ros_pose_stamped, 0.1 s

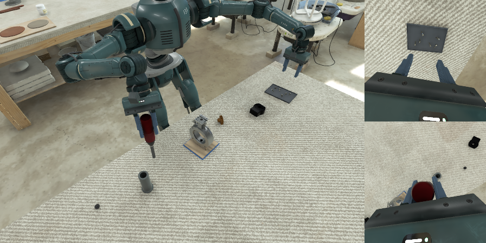R 529 -432 302, 43 -19 -88, -38 -93 2, 35. L 532 421 130, -1 -2 -100, -100 0 1, 60. Base. Camera 973 -618 836, -56 40 -73, 63 78 -5
right_pose: {position: {x: 0.5285, y: -0.4318, z: 0.3015}, orientation: {x: 0.953, y: -0.185, z: 0.234, w: 0.055}}
right_gripper: {position: 0.0350}
left_pose: {position: {x: 0.5321, y: 0.4213, z: 0.1295}, orientation: {x: 0.707, y: -0.707, z: 0.006, w: 0.010}}
left_gripper: {position: 0.0600}
base: {forward: 0.0000, left: 0.0000, turn_left: 0.000}

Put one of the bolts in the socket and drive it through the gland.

right_pose: {position: {x: 0.5248, y: -0.3881, z: 0.3156}, orientation: {x: 0.961, y: -0.148, z: 0.230, w: 0.045}}
right_gripper: {position: 0.0005}
left_pose: {position: {x: 0.5325, y: 0.4246, z: 0.1175}, orientation: {x: 0.706, y: -0.708, z: -0.001, w: 0.003}}
base: {forward: 0.0000, left: -0.0001, turn_left: 0.000}
